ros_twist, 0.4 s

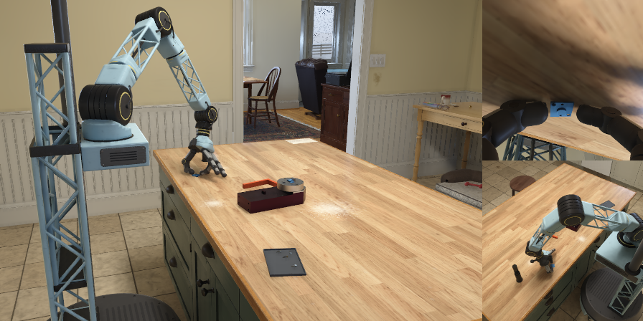R 441 354 768, -27 -34 -90, 67 -74 8, 32, tips 0 -29 158, 30 125 157, 0 26 160, -30 125 157. Camera -14 -1526 1362, 32 91 -26, 94 -33 0

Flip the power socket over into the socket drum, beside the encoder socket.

twist: {linear: {x: 0.000, y: 0.000, z: 0.000}, angular: {x: 0.00, y: 0.00, z: 0.00}}
gripper: {position: 0.019}
thumb: {thumb_x: 0.000, thumb_y: 0.006, thumb_z: 0.000}
index: {index_x: 0.000, index_y: 0.000, index_z: 0.000}
middle: {middle_x: 0.000, middle_y: -0.013, middle_z: 0.000}
ring: {ring_x: 0.000, ring_y: 0.000, ring_z: 0.000}
